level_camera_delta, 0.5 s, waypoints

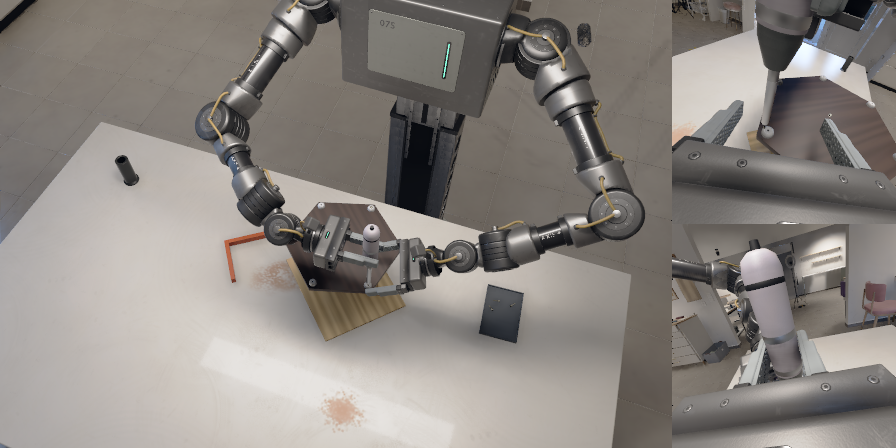R 55 1044 627, 95 0 -32, -32 0 -95, 34. L 52 1158 652, -93 37 6, 6 -1 100, 100. Base. Camera 1402, -2 83 56, 100 3 0

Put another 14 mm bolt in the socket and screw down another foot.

R500503505500500500466 L500500500 B500500500
